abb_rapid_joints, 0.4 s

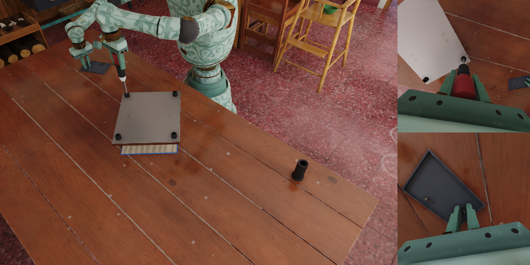R joints 85 30 -84 57 -130 96 -101, 632 -272 15, -1 0 -100, 99 16 -1, 14. L joints 117 31 -92 76 -121 122 18, 590 196 270, 0 0 -100, 25 -97 0, 37. Torso joints 242. Base. Camera 896 1224 972, -38 -56 -74, -82 57 -1
T_ROB_R: MoveAbsJ [85.1,30.4,-84.0,57.0,-129.8,96.1,-101.4], vmax, fine, tool0;
T_ROB_R: g_MoveTo 14.3;
T_ROB_L: MoveAbsJ [117.0,31.1,-92.3,75.6,-120.6,121.5,18.0], vmax, fine, tool0;
T_ROB_L: g_MoveTo 37.4;
Set_torso [242.3];
Set_base [0.0,0.0,0.0];

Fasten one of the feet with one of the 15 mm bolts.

T_ROB_R: MoveAbsJ [85.0,30.3,-84.0,56.9,-129.8,96.0,-101.4], vmax, fine, tool0;
T_ROB_R: g_MoveTo 14.4;
T_ROB_L: MoveAbsJ [116.8,31.3,-92.2,76.2,-120.7,121.3,18.5], vmax, fine, tool0;
T_ROB_L: g_MoveTo 0.0;
Set_base [0.0,-0.2,0.0];
